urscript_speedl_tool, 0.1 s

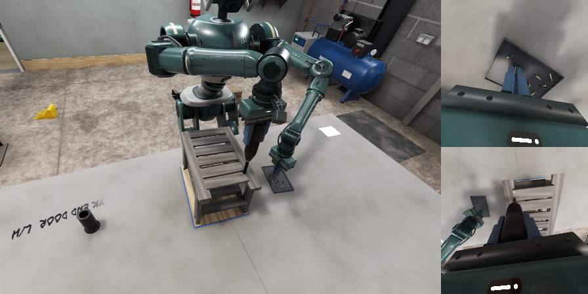R 133 378 443, 0 100 -1, -91 0 -42, 37. L 331 718 619, 1 100 0, 53 -1 -85, 4. Base. Camera 735, 7 69 72, 99 -10 0

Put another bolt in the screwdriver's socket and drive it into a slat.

speedl(in_tool([0.000, 0.000, 0.000, 0.00, 0.00, 0.00]), a=5) # right
rq_move(254) # right
speedl(in_tool([0.021, 0.006, 0.009, 0.00, 0.00, 0.00]), a=5) # left
rq_move(238) # left
set_base([0.000, 0.000, 0.00])
